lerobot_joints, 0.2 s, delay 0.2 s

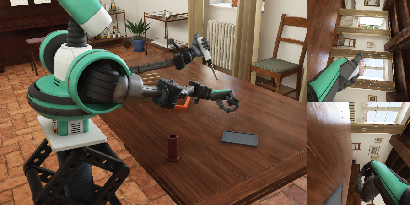R joints 74 -5 -85 33 -5 -84 50, 692 -145 86, 10 -83 -55, 96 -7 28, 0, tips 17 41 106, 19 53 107, 7 45 63, -10 43 56, -22 41 51. L joints 61 18 -50 76 131 48 37, 755 120 379, 74 -34 58, -61 -71 35, 0, tips 69 -94 79, 21 -34 76, 5 -28 65, -11 -27 61, -26 -30 66. Torso joints 234. Base. Camera -230 -1033 706, 44 79 -41, 86 -50 -4
{"right_j1.pos": 73.6, "right_j2.pos": -5.3, "right_j3.pos": -85.2, "right_j4.pos": 33.3, "right_j5.pos": -5.3, "right_j6.pos": -83.7, "right_j7.pos": 50.1, "right_grip.pos": 0, "right_thumb_x.pos": 17.5, "right_thumb_y.pos": 41.1, "right_thumb_z.pos": 105.6, "right_index_x.pos": 19.1, "right_index_y.pos": 53.4, "right_index_z.pos": 107.4, "right_middle_x.pos": 6.5, "right_middle_y.pos": 44.6, "right_middle_z.pos": 63.2, "right_ring_x.pos": -9.9, "right_ring_y.pos": 43.3, "right_ring_z.pos": 56.4, "right_little_x.pos": -22.1, "right_little_y.pos": 41.3, "right_little_z.pos": 51.3, "left_j1.pos": 61.1, "left_j2.pos": 18.3, "left_j3.pos": -49.6, "left_j4.pos": 75.7, "left_j5.pos": 130.5, "left_j6.pos": 47.7, "left_j7.pos": 36.5, "left_grip.pos": 0, "left_thumb_x.pos": 69.2, "left_thumb_y.pos": -93.6, "left_thumb_z.pos": 78.8, "left_index_x.pos": 21.0, "left_index_y.pos": -34.1, "left_index_z.pos": 75.9, "left_middle_x.pos": 5.3, "left_middle_y.pos": -28.4, "left_middle_z.pos": 64.6, "left_ring_x.pos": -10.6, "left_ring_y.pos": -26.7, "left_ring_z.pos": 60.8, "left_little_x.pos": -26.2, "left_little_y.pos": -30.2, "left_little_z.pos": 66.4, "t1.pos": 234.2, "forward.pos": 0.0, "left.pos": 0.0, "turn_left.pos": 0.0}

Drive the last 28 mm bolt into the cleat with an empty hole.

{"right_j1.pos": 73.7, "right_j2.pos": -5.8, "right_j3.pos": -90.9, "right_j4.pos": 36.0, "right_j5.pos": -8.2, "right_j6.pos": -81.5, "right_j7.pos": 39.2, "right_grip.pos": 0, "right_thumb_x.pos": 21.1, "right_thumb_y.pos": 56.1, "right_thumb_z.pos": 95.6, "right_index_x.pos": 22.3, "right_index_y.pos": 39.4, "right_index_z.pos": 96.6, "right_middle_x.pos": 6.5, "right_middle_y.pos": 44.6, "right_middle_z.pos": 63.2, "right_ring_x.pos": -10.0, "right_ring_y.pos": 43.2, "right_ring_z.pos": 56.6, "right_little_x.pos": -21.5, "right_little_y.pos": 41.5, "right_little_z.pos": 52.1, "left_j1.pos": 61.2, "left_j2.pos": 18.5, "left_j3.pos": -49.5, "left_j4.pos": 75.9, "left_j5.pos": 130.7, "left_j6.pos": 47.2, "left_j7.pos": 36.6, "left_grip.pos": 0, "left_thumb_x.pos": 64.4, "left_thumb_y.pos": -95.4, "left_thumb_z.pos": 80.5, "left_index_x.pos": 21.2, "left_index_y.pos": -34.4, "left_index_z.pos": 70.4, "left_middle_x.pos": 5.1, "left_middle_y.pos": -30.9, "left_middle_z.pos": 59.4, "left_ring_x.pos": -11.0, "left_ring_y.pos": -28.1, "left_ring_z.pos": 56.9, "left_little_x.pos": -26.6, "left_little_y.pos": -31.8, "left_little_z.pos": 62.8, "t1.pos": 234.2, "forward.pos": 0.1, "left.pos": -0.1, "turn_left.pos": 0.0}
